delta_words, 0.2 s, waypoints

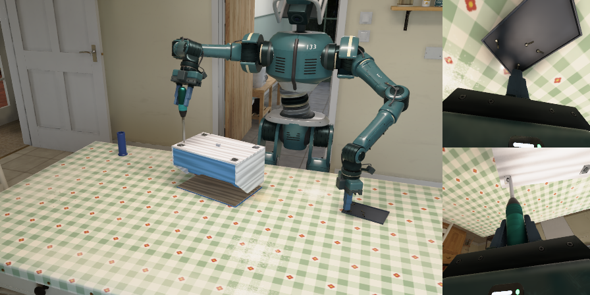R -153 395 1487, -21 90 -39, 88 0 -47, 34. L 457 730 1281, 0 100 0, 12 0 -99, 0. Base. Camera 757, 0 36 93, 100 0 0

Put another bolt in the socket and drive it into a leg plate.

R down 1 tipaway 0 close 33 L right 0 B500500500
